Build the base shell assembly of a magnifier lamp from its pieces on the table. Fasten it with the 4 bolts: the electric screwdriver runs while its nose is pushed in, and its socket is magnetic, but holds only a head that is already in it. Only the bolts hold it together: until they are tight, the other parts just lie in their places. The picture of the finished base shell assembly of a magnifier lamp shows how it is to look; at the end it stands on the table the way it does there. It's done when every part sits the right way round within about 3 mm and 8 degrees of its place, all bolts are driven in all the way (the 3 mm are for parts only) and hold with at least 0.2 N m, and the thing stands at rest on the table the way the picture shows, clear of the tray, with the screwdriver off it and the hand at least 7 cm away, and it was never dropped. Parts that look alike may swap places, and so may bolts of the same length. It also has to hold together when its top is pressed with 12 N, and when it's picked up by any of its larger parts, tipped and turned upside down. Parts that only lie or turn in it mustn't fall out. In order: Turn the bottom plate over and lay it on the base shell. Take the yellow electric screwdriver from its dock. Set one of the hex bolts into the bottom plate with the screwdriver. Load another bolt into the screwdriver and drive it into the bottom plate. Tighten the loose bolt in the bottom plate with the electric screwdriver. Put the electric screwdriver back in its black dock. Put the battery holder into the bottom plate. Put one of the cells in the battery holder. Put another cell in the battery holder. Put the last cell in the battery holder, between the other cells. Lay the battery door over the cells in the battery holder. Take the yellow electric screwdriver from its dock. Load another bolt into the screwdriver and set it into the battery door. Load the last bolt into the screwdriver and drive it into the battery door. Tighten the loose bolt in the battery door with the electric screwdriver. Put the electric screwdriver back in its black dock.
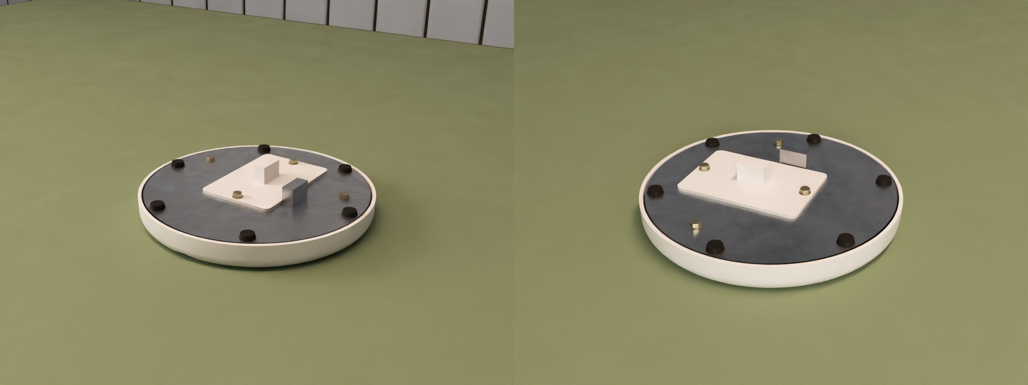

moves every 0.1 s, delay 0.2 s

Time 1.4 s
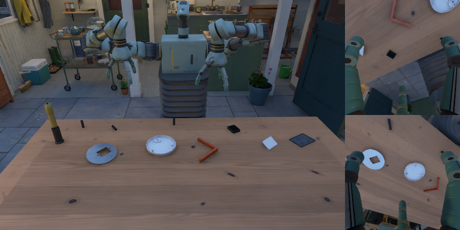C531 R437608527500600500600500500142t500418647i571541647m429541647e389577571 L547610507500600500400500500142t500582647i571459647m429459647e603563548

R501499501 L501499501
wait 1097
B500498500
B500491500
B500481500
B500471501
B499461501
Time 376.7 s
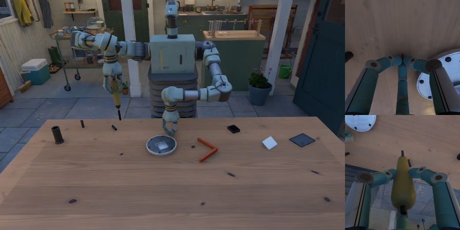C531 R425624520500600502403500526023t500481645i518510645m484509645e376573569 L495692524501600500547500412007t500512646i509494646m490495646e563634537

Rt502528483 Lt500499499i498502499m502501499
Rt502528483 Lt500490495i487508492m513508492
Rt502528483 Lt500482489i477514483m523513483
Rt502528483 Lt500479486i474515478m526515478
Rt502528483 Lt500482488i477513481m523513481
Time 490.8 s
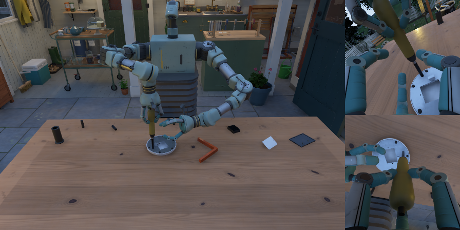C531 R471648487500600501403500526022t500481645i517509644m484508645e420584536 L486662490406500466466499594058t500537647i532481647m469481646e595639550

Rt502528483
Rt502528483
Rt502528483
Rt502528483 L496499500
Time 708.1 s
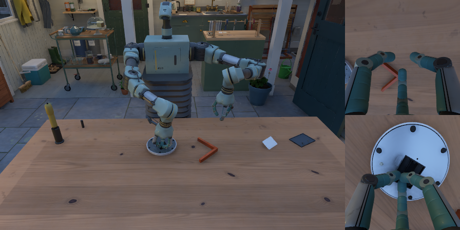C531 R483689491485597518590505544001t500488645i502501644m490505644e445615531 L562662519493599514591501542033t500524647i521488647m479487647e612614563

Ri515509502m489506503
Rm491505502
Rt500499500m491505502
Rm491505503
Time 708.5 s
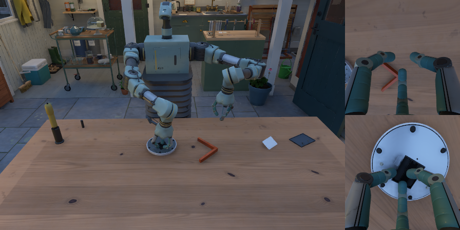C531 R483688491485597518590505544024t500477647i517510646m485509645e445615531 L562662519493599513591501542033t500524647i521488647m479487647e612614563

Rm490505503
Rm490505503
Rm489506504
Rm489506504
Rm488506504
hold
Rm487506505
Rm487507505
Rm486507505
Rm485507505
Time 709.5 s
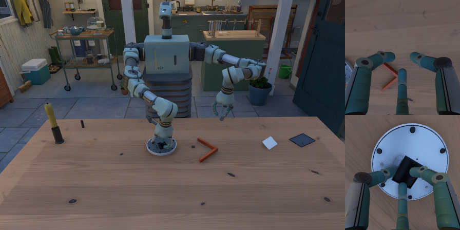C531 R482688491485597518590505544030t500476647i520512647m482511645e445614531 L562662519493599513591501542033t500524647i521488647m479487647e612614563

hold
Rm484507505
Rm484508505
Rm483508505
hold
Rm482508505
hold
hold
Rm481509505
hold
Rm480509505
hold
hold
Rm479510505
hold
Rm478510505
hold
hold
Rm477510505
hold
hold
hold
Rm476511504
hold
hold
Rm476511505
hold
hold
Rm476510505
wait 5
Rm475510505
hold
hold
hold
hold
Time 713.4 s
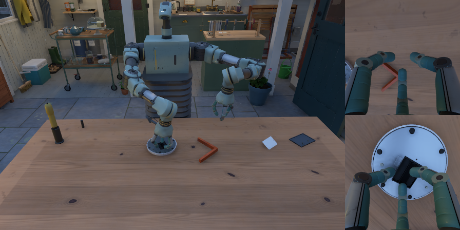C531 R482687491485597518590505544032t500476647i520512647m479512646e445614531 L561662520493599513591501542033t500524647i521488647m479487647e612614563

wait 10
Rm474510506
hold
hold
hold
hold
Rm474511504
hold
hold
hold
hold
hold
Rm473511504
hold
hold
Rm473511503
hold
hold
Rm474511504
hold
hold
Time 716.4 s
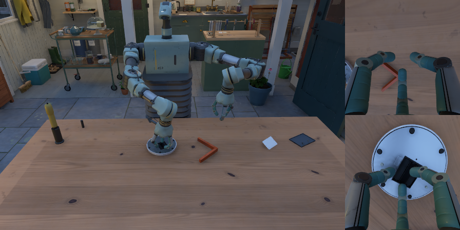C531 R482687491486597518590505544032t500476647i520512647m478512647e445614531 L562662520493599513591501542033t500524647i521488647m479487647e612614563

hold
Rm476511504
hold
hold
Rm476510505
hold
Rm477510505
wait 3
Rm477510505
Rm478510505
hold
hold
R499500501
R499494501
R499485501
R499478502m483508503
R499475502m492504501
R499476502m513494498
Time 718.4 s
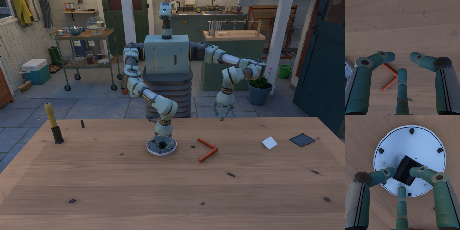C531 R482685490485597518590505544044t500476647i520512647m462519651e444613531 L562662519493599514591501542033t500524647i521488647m479487647e612614563

R499484502m519491496
Rm518492496
Rm510496497
R499498501
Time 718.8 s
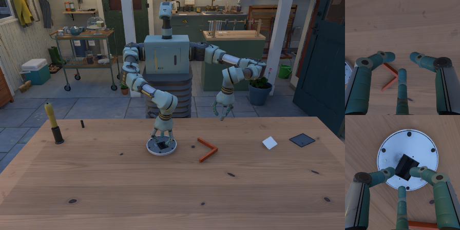C531 R483678491485597518590505544037t500476647i520512647m472515649e443608531 L562662519493599513591501542033t500524647i521488647m479487647e612614563

hold
R499498502
hold
B500498500
B500493500
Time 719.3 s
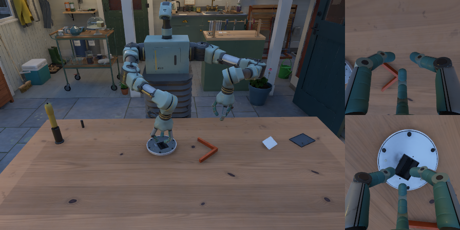C531 R483678490485597518590505544032t500476647i520512647m479512647e443607531 L562662519493599514591501542033t500524647i521488647m479487647e612614563

B500484500
B500475500
B500465500
B500456500
